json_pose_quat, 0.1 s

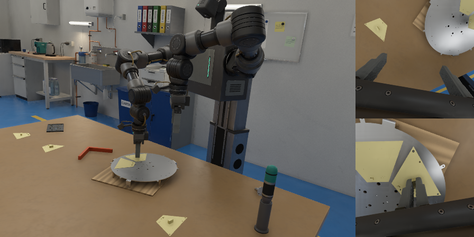R 452 6 816, 0 -1 -100, -39 -92 1, 7. L 442 298 1048, 0 0 -100, -47 -88 0, 110. Base. Camera 998 1158 1353, -53 -81 -26, -84 53 7
{"right": {"position": [0.452, 0.006, 0.816], "rotation": [0.005, 0.980, -0.197, 0.003], "gripper": 0.007}, "left": {"position": [0.442, 0.298, 1.048], "rotation": [0.000, -0.970, 0.242, -0.001], "gripper": 0.110}, "base": [0.000, 0.000, 0.000]}

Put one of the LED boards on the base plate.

{"right": {"position": [0.452, 0.006, 0.812], "gripper": 0.000}}
